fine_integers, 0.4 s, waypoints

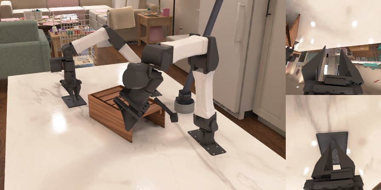R 495 -261 791, 1 5 -100, 97 25 3, 17. L 414 394 957, 45 -38 -81, 65 76 1, 45. Camera 699 1231 1443, -33 -86 -40, -93 36 0
49453,-26058,79141,-19147,-24628,-803,1673,41427,39372,95657,8747,23754,-2777,4540

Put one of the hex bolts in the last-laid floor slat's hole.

49792,-26182,77734,-19103,-24525,-549,1672,41427,39372,95657,8747,23754,-2777,4538
